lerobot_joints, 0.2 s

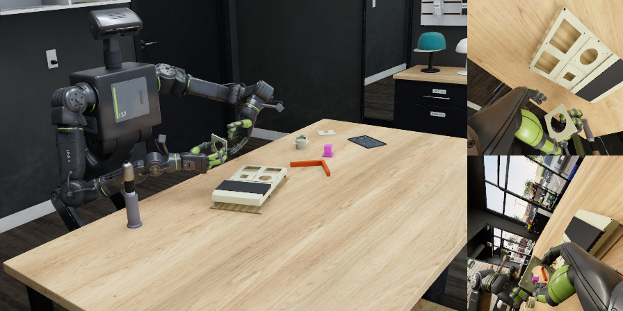R joints 11 16 -37 113 39 -22 91, 444 77 152, 7 98 18, 97 -3 -24, 50, tips 15 13 124, 23 75 125, 6 81 126, -10 43 56, -22 42 51. L joints 55 52 -46 96 111 -90 133, 447 151 166, -7 -98 -19, 22 -20 95, 90, tips 15 6 125, 24 -99 126, 6 -99 125, -10 -40 66, -22 -39 59. Torso joints 342. Base. Camera 1673 -1228 731, -63 71 -32, 76 65 -6
{"right_j1.pos": 11.3, "right_j2.pos": 16.4, "right_j3.pos": -37.2, "right_j4.pos": 113.1, "right_j5.pos": 39.0, "right_j6.pos": -21.9, "right_j7.pos": 91.1, "right_grip.pos": 52, "right_thumb_x.pos": 15.0, "right_thumb_y.pos": 12.6, "right_thumb_z.pos": 124.3, "right_index_x.pos": 23.2, "right_index_y.pos": 74.6, "right_index_z.pos": 125.0, "right_middle_x.pos": 6.4, "right_middle_y.pos": 81.3, "right_middle_z.pos": 125.6, "right_ring_x.pos": -9.8, "right_ring_y.pos": 42.8, "right_ring_z.pos": 56.1, "right_little_x.pos": -22.0, "right_little_y.pos": 41.6, "right_little_z.pos": 50.7, "left_j1.pos": 55.4, "left_j2.pos": 51.6, "left_j3.pos": -46.2, "left_j4.pos": 95.9, "left_j5.pos": 110.8, "left_j6.pos": -90.2, "left_j7.pos": 133.4, "left_grip.pos": 94, "left_thumb_x.pos": 15.2, "left_thumb_y.pos": 6.1, "left_thumb_z.pos": 124.6, "left_index_x.pos": 23.6, "left_index_y.pos": -99.2, "left_index_z.pos": 125.5, "left_middle_x.pos": 6.3, "left_middle_y.pos": -98.9, "left_middle_z.pos": 125.4, "left_ring_x.pos": -9.6, "left_ring_y.pos": -40.4, "left_ring_z.pos": 65.8, "left_little_x.pos": -21.6, "left_little_y.pos": -39.4, "left_little_z.pos": 59.1, "t1.pos": 341.6, "forward.pos": 0.0, "left.pos": 0.0, "turn_left.pos": 0.0}

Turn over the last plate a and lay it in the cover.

{"right_j1.pos": 11.3, "right_j2.pos": 16.4, "right_j3.pos": -37.2, "right_j4.pos": 113.1, "right_j5.pos": 39.0, "right_j6.pos": -21.9, "right_j7.pos": 91.1, "right_grip.pos": 37, "right_thumb_x.pos": 15.6, "right_thumb_y.pos": 20.9, "right_thumb_z.pos": 123.6, "right_index_x.pos": 23.3, "right_index_y.pos": 74.2, "right_index_z.pos": 124.4, "right_middle_x.pos": 6.3, "right_middle_y.pos": 74.8, "right_middle_z.pos": 124.3, "right_ring_x.pos": -9.9, "right_ring_y.pos": 42.3, "right_ring_z.pos": 56.1, "right_little_x.pos": -21.6, "right_little_y.pos": 41.7, "right_little_z.pos": 51.4, "left_j1.pos": 54.8, "left_j2.pos": 51.2, "left_j3.pos": -46.3, "left_j4.pos": 96.3, "left_j5.pos": 110.7, "left_j6.pos": -89.3, "left_j7.pos": 133.6, "left_grip.pos": 94, "left_thumb_x.pos": 15.3, "left_thumb_y.pos": 6.0, "left_thumb_z.pos": 124.7, "left_index_x.pos": 23.5, "left_index_y.pos": -99.1, "left_index_z.pos": 125.5, "left_middle_x.pos": 6.3, "left_middle_y.pos": -99.0, "left_middle_z.pos": 125.4, "left_ring_x.pos": -9.6, "left_ring_y.pos": -40.3, "left_ring_z.pos": 65.3, "left_little_x.pos": -21.4, "left_little_y.pos": -39.5, "left_little_z.pos": 58.9, "t1.pos": 341.6, "forward.pos": 0.0, "left.pos": 0.0, "turn_left.pos": 0.0}
